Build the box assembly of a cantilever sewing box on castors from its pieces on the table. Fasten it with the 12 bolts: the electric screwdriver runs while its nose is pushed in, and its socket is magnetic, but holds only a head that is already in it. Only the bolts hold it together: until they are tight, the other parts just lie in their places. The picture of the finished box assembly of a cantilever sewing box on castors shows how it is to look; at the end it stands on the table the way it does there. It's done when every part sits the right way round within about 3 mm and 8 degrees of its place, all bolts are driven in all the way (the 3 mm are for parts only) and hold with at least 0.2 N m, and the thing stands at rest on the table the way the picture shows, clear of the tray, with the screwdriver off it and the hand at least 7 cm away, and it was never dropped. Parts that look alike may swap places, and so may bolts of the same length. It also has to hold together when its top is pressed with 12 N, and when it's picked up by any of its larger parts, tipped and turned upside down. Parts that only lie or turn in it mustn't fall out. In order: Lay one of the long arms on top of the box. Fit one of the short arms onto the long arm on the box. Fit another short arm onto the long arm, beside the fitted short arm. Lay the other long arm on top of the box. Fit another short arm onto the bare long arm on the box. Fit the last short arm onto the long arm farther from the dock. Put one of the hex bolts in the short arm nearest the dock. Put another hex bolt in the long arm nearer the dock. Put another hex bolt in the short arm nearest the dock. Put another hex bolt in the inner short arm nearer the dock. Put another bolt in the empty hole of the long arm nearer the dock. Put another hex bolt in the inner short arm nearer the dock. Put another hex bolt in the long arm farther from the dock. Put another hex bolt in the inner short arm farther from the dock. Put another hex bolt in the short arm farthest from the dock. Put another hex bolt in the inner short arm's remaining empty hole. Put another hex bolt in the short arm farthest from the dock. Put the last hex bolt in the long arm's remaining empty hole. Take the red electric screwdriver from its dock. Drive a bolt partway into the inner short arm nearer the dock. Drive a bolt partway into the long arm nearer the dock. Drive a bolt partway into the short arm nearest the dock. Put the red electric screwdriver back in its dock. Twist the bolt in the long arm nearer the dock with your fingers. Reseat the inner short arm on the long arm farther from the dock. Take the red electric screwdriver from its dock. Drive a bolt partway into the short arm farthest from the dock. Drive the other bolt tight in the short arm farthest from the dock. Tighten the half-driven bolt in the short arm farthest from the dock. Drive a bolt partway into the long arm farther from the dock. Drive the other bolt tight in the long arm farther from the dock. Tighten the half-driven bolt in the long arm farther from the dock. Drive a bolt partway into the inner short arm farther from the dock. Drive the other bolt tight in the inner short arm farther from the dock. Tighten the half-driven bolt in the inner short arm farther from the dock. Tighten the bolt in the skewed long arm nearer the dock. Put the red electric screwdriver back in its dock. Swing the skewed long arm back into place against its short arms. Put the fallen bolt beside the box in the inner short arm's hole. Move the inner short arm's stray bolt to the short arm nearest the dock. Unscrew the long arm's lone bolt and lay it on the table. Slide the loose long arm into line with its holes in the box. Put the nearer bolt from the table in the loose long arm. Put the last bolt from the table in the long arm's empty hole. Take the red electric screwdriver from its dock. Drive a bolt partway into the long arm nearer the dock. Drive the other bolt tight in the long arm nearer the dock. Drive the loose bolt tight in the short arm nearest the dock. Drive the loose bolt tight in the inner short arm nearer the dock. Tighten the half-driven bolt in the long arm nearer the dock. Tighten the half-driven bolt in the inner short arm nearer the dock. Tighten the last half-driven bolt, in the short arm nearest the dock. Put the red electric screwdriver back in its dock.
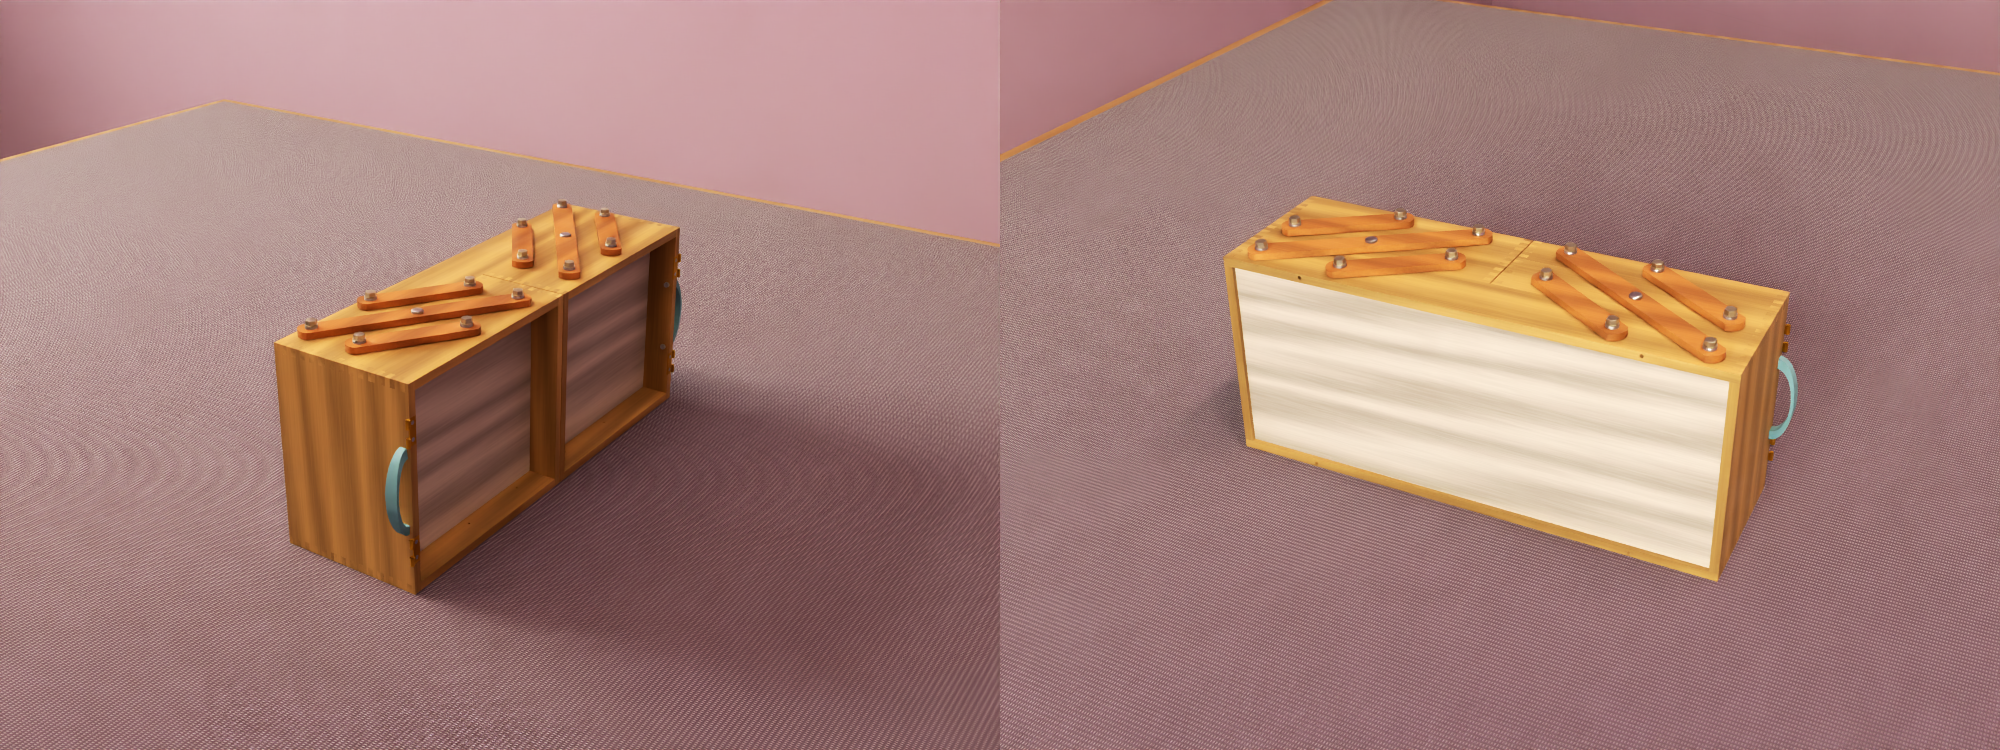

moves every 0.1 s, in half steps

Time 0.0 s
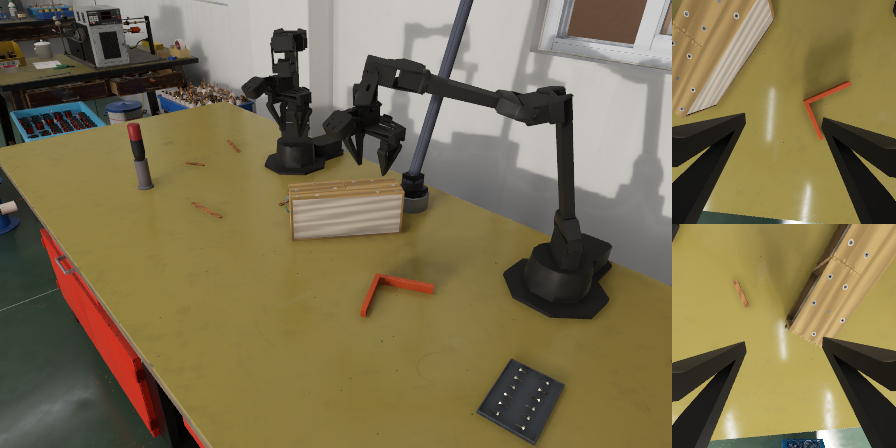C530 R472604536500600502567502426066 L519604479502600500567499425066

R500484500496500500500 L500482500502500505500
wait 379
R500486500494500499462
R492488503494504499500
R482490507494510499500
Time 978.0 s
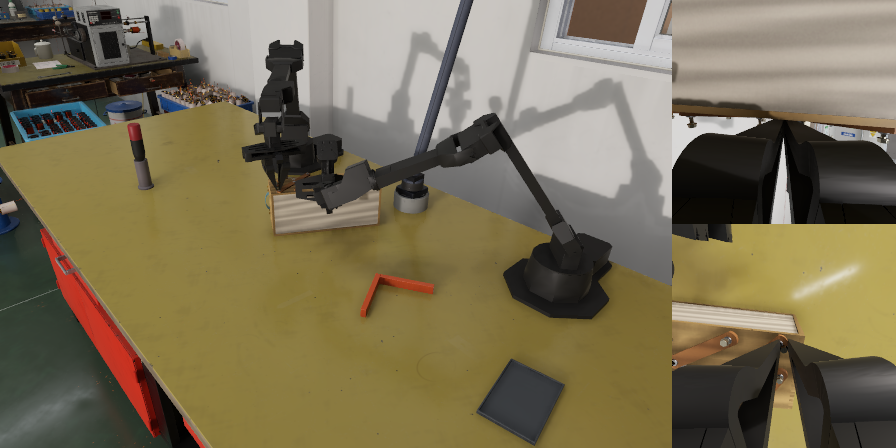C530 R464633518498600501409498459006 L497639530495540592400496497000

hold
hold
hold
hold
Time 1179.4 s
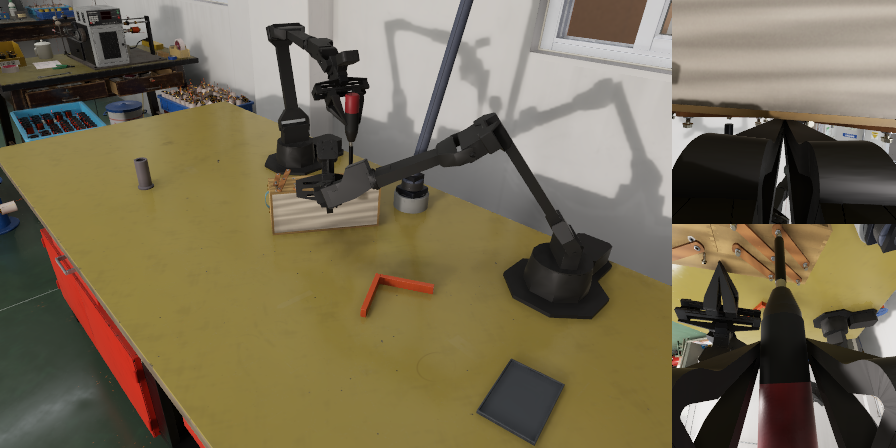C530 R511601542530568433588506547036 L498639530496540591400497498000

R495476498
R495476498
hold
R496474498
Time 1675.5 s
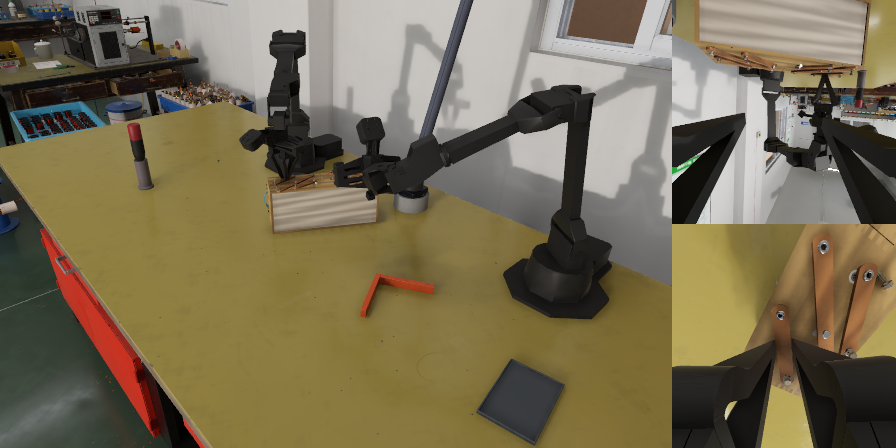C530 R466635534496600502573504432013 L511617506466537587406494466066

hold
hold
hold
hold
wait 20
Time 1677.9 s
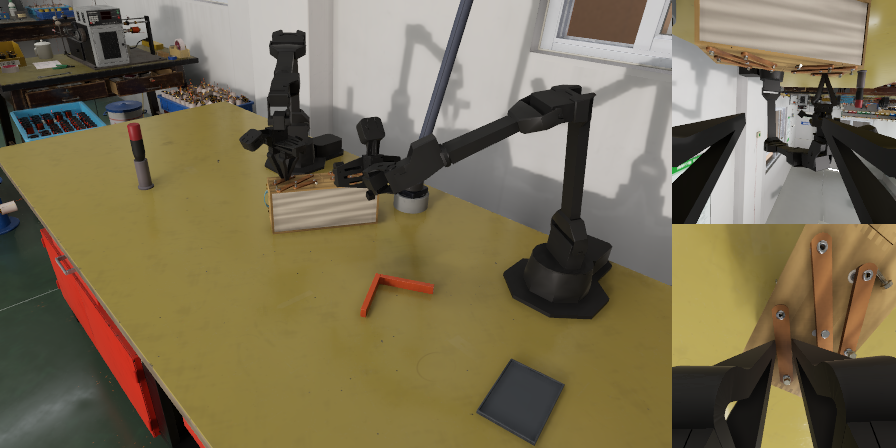C530 R466635534496600502573504432013 L511617506466537587406494466066

R506486492496500500505
hold
R506484492
R504476491494500499500
R503468493491500500500
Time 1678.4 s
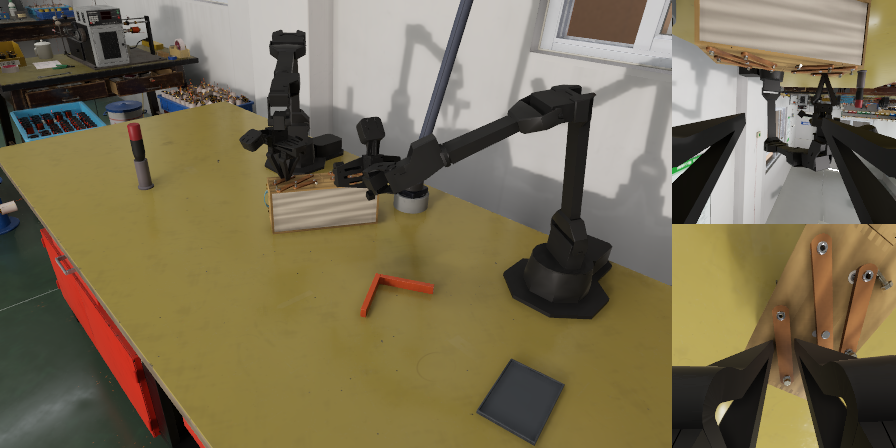C530 R466635534496600502573504432018 L511617506466537587406494466066

R503460493
R503452493489498500500
R504442495489496500500
R504438500489492500500
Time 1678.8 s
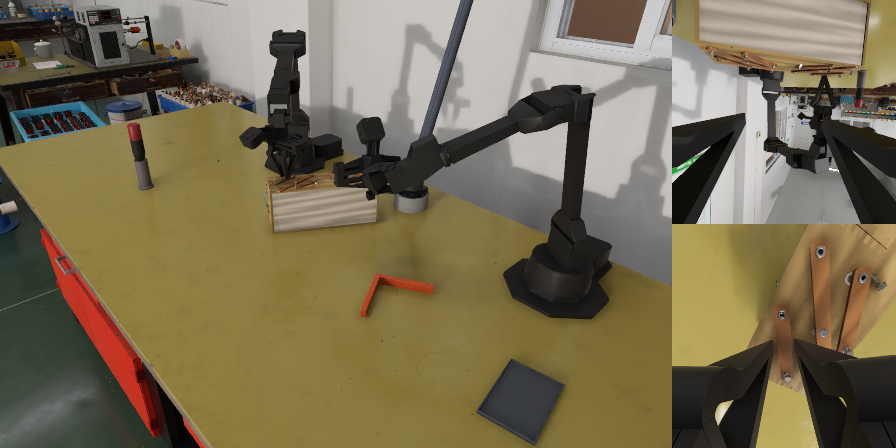C530 R466633534496600502573504432018 L511617506466537587406494466066

R504438511491482500500
R504442519493470501512
R505446533496454500500
R507454547497442501500
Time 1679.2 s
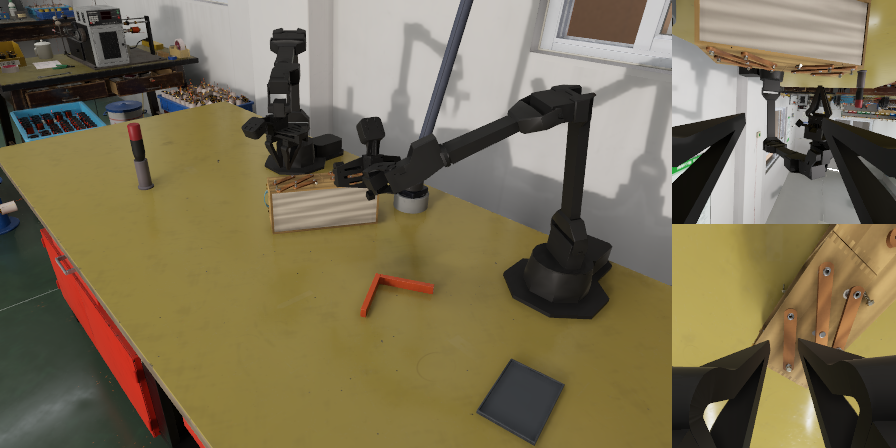C530 R466627537496600501582504443028 L511617506466537587406494466066

R511466560497430501500
R511476564497422501500
R512490567497420501500
R511502564498422499500
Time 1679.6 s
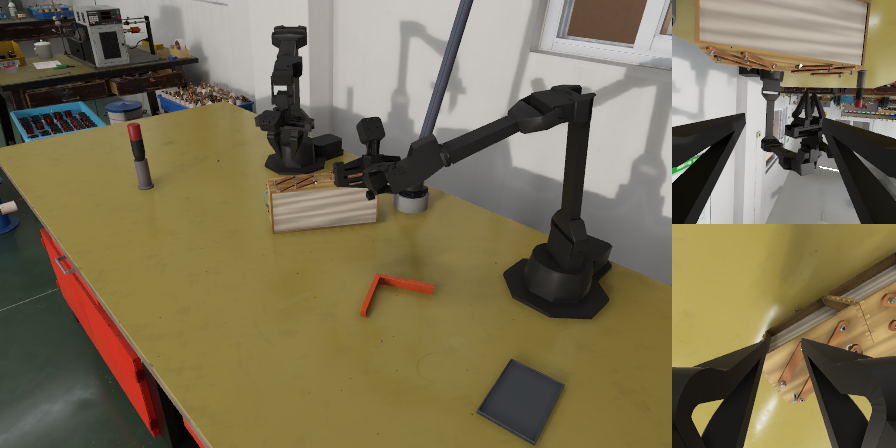C530 R467625547496600501598505481030 L511617506466537587406494466066

R510508557498430499500
R509510548498438499500
R510508537497454501500
R507506527496466500500
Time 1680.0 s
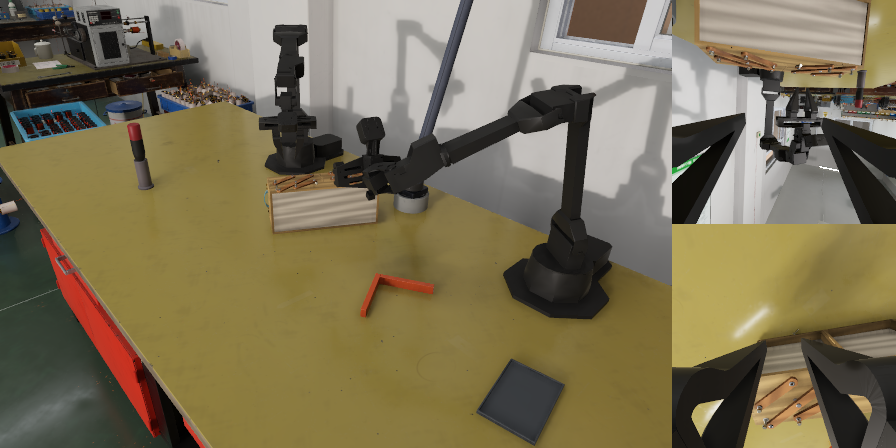C530 R468629555495600502598504517030 L511617506466537587406494466066

R506500516496480500500
hold
hold
hold
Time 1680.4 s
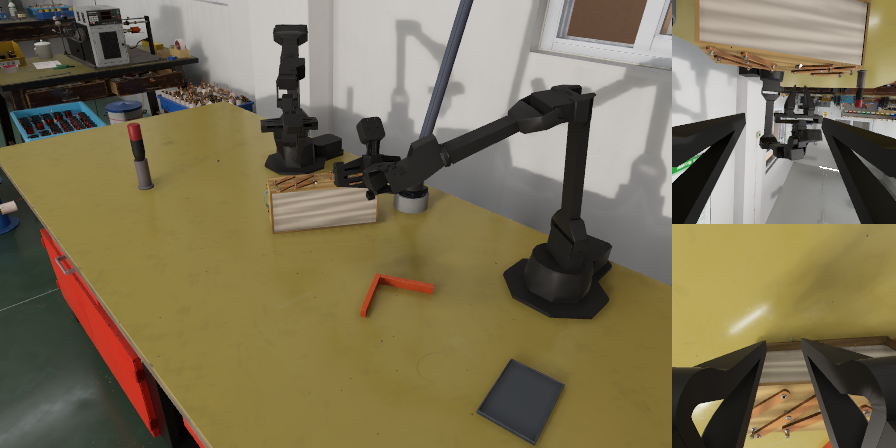C530 R468630557495600502597504525030 L511617506466537587406494466066

hold
hold
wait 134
R503486497495496498490
R503490497494494493500
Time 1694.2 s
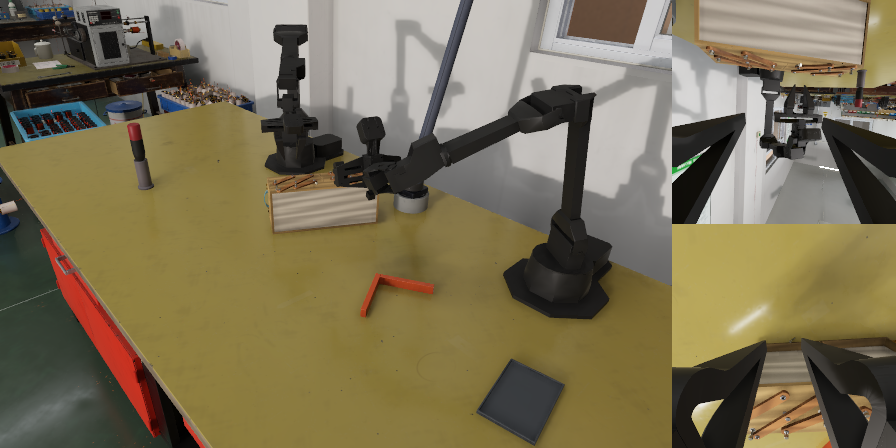C530 R468630557495600502597504525029 L511616506466537587406494466066

R508494497491490485500
R510500498488486477500
R516506498484482467500
R525512498479476458500
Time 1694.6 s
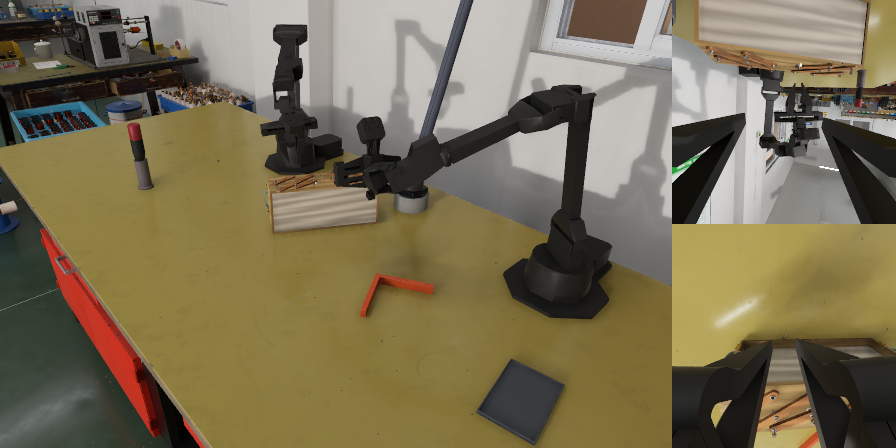C530 R470632557503600500595497532020 L511616506466537587406494466066

R532516497474472451500
R536516492465474445500
R535516489458478446500
R533514484451486448500
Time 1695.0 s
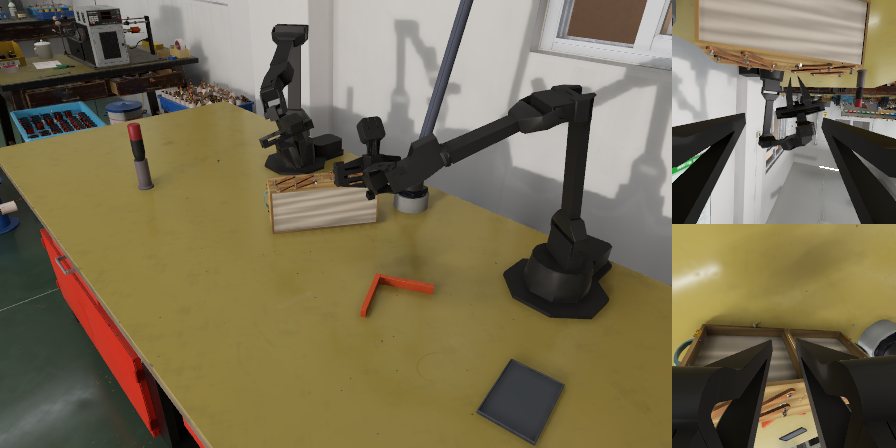C530 R476637557534593489582476552020 L511616506466537587406494466066

R527514479443496455500
R519516478439508464500
R509520475439520475500
R497524477441530489500
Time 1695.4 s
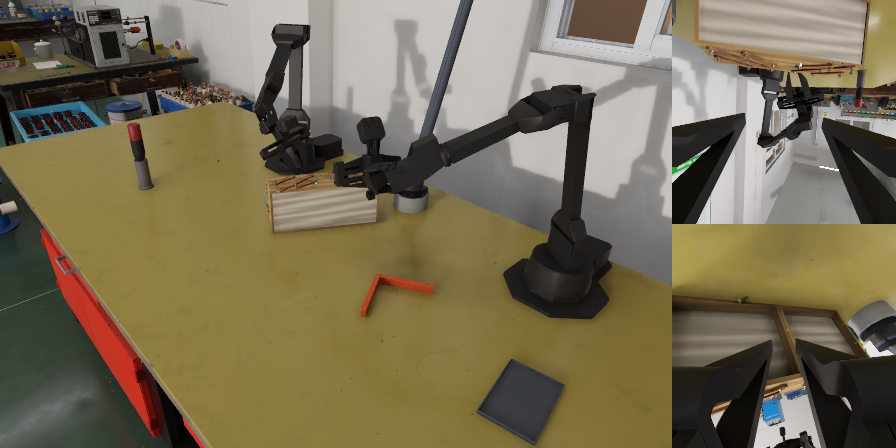C530 R480642555554576464575477562020 L511616506466537587406494466066

R487530481449538501500
R479534484459544513500
R475538487470542517500
R482540487481538518500
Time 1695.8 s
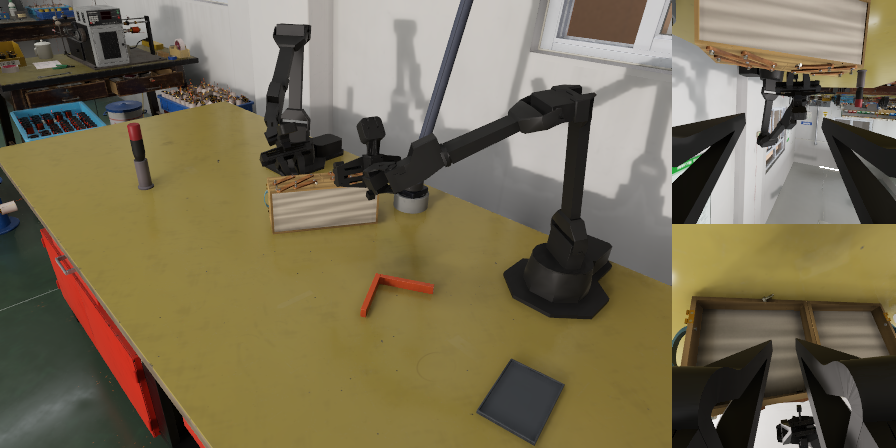C530 R478648552540566437586496550020 L511616506466537587406494466066

R484538486491530516500
R492538483498522510500
R499532478500514504500
R504524476498508499500
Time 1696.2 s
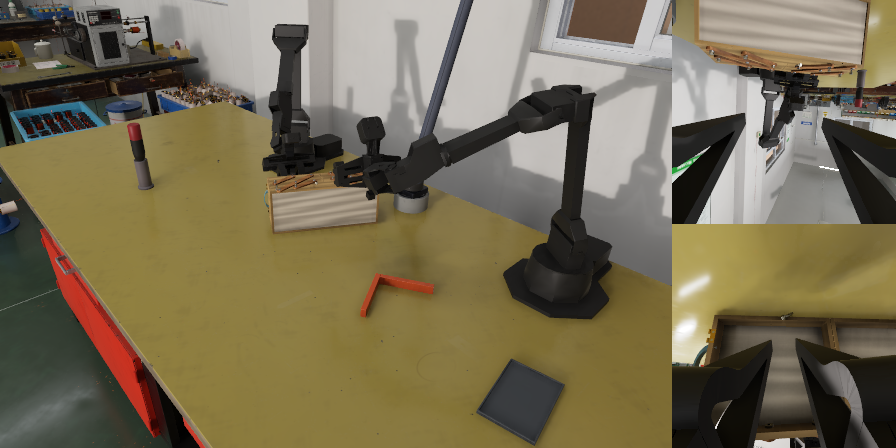C530 R476654550526566430592505539020 L511616506466537587406494466066

R507516475
R508504477
R507496479
hold
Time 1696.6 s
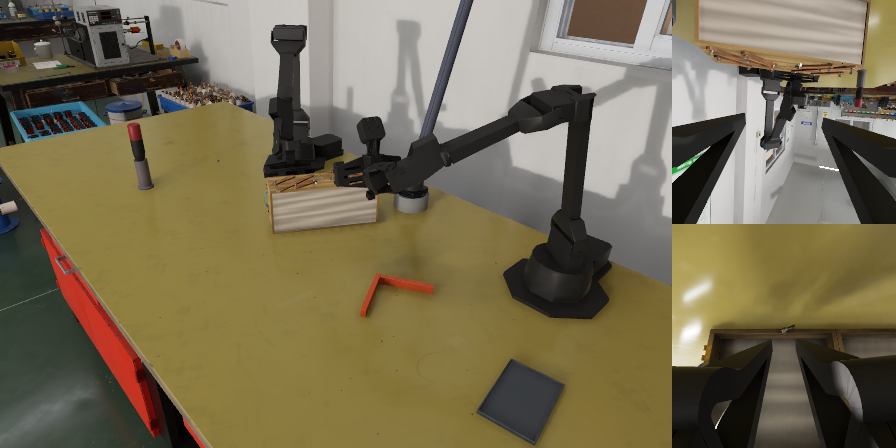C530 R476658548525567430593504537020 L511616506466537587406494466066

hold
hold
hold
hold
hold
hold
R506488487
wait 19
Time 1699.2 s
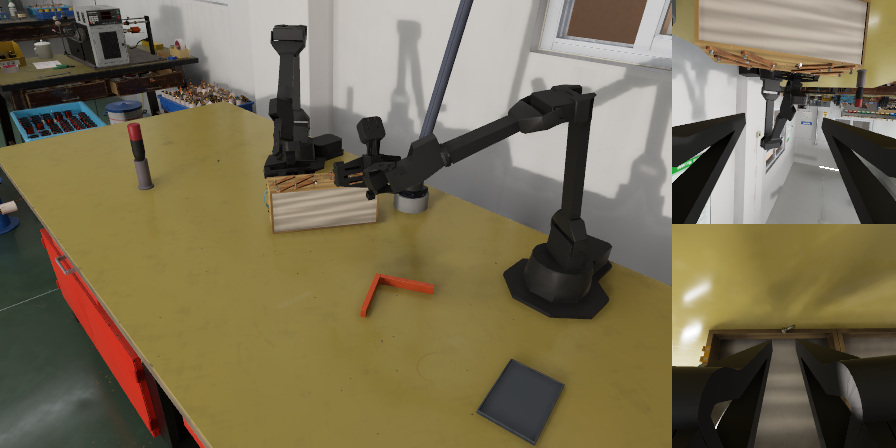C530 R476658548525567430593504537020 L511616506466537587406494466066

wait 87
R505490489
hold
R507492485494498499500
R508496482
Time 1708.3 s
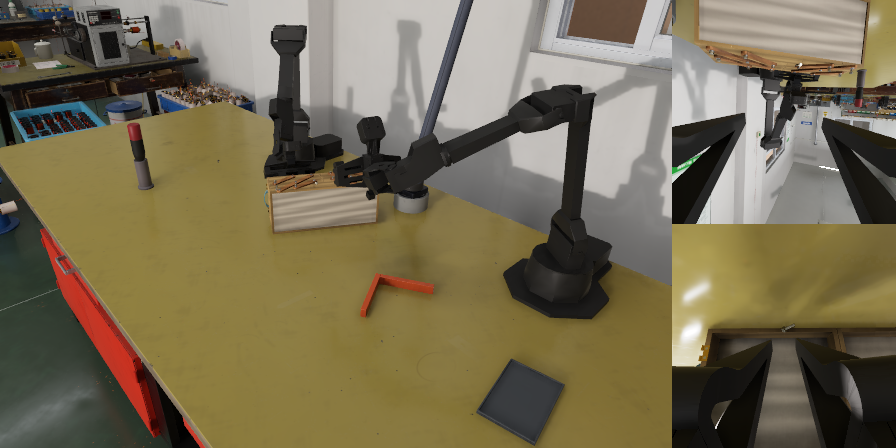C530 R476658547525566429593504537020 L511616506466537587406494466066

R510500478
R511502474495498498500
R512504473
R512504473495496498500
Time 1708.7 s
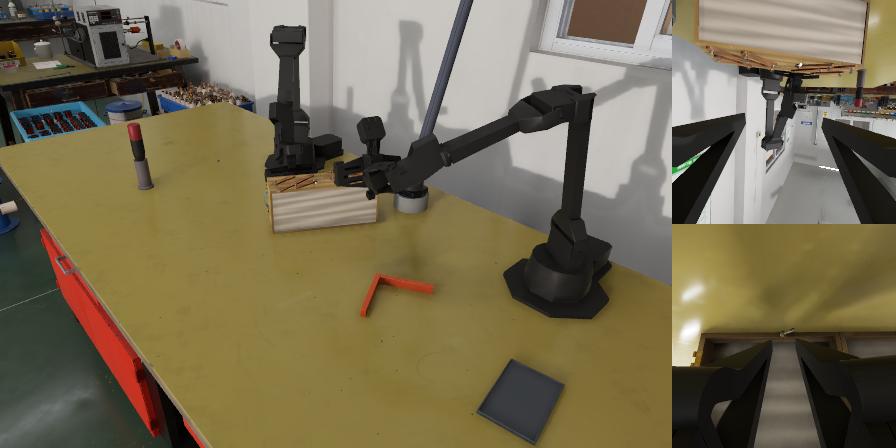C530 R477660546526566429593504537020 L511616506466537587406494466066

R511502474
R511500474
R511498476494498499500
R510496478
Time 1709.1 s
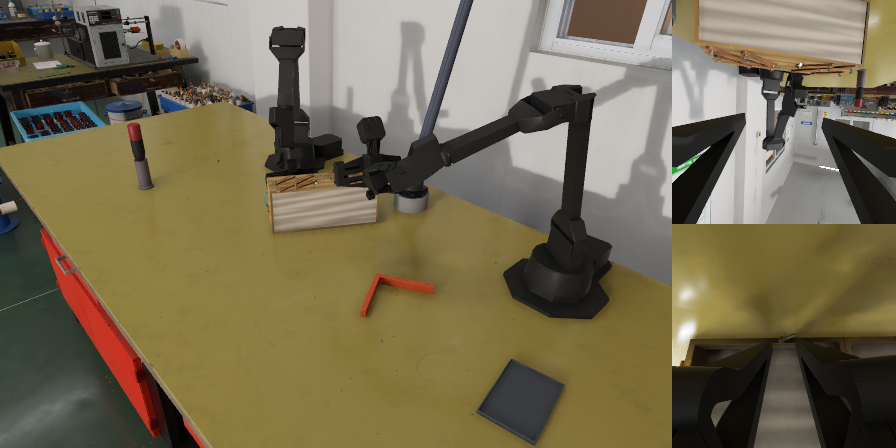C530 R478663544527566429592503538020 L511616506466537587406494466066

R509496480
hold
R507492484
R505490485 L498478499
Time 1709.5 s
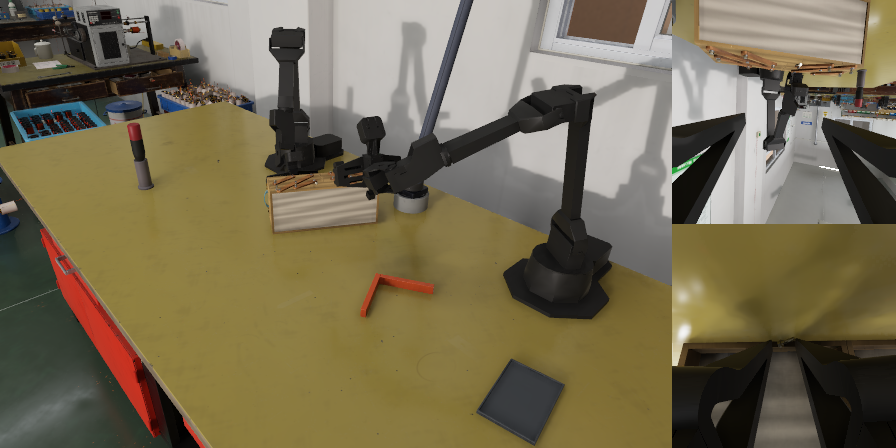C530 R478664543527565429593503538020 L511616506466537587406494466066

R505490485494498499500
hold
hold
hold
hold
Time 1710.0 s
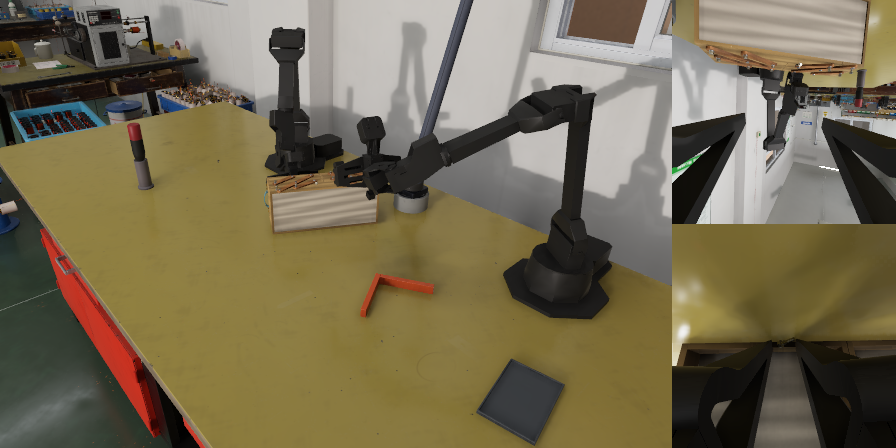C530 R479664542527565429593503538020 L511616506466537587406494466066

hold
hold
hold
hold
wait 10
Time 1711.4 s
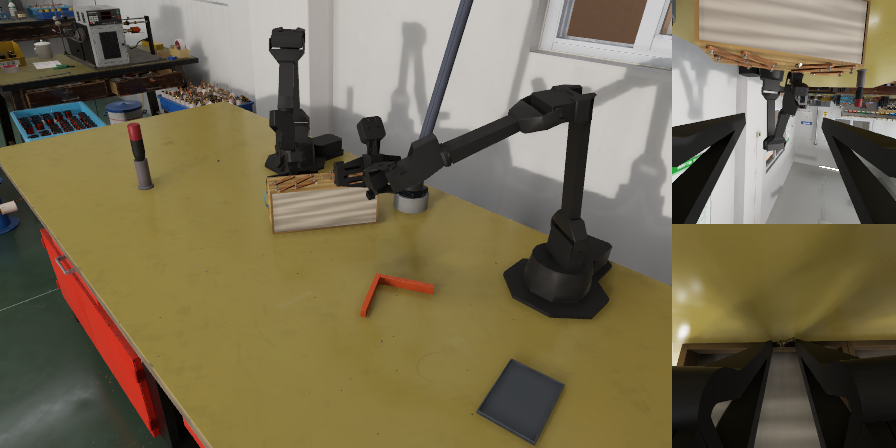C530 R479664542527565429593503538020 L511616505466537587406494466066

hold
hold
hold
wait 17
R505490489496498500480
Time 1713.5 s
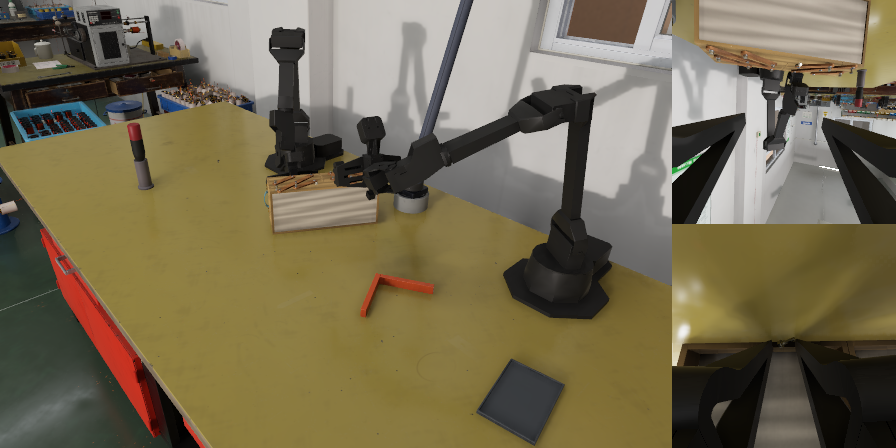C530 R479664542527565429593503538020 L511616505466537587406494466066

hold
hold
hold
hold
